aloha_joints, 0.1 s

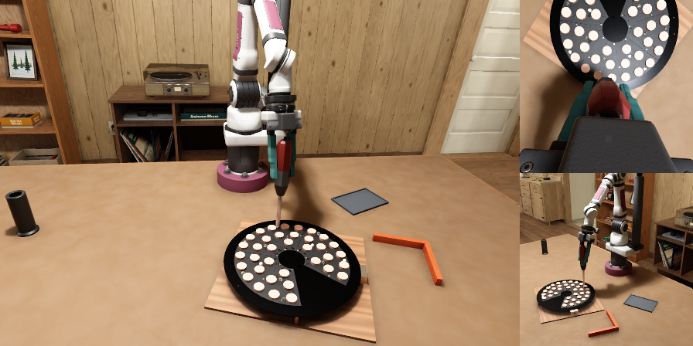R joints -10 -2 135 -10 36 -9, 304 53 184, 26 4 -96, 18 -98 1, 32. Camera 951 -117 520, -88 16 -46, 16 99 4
[-0.177, -0.026, 2.364, -0.167, 0.623, -0.156, 0.40]

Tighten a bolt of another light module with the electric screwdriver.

[-0.176, -0.034, 2.359, -0.162, 0.639, -0.168, 0.25]
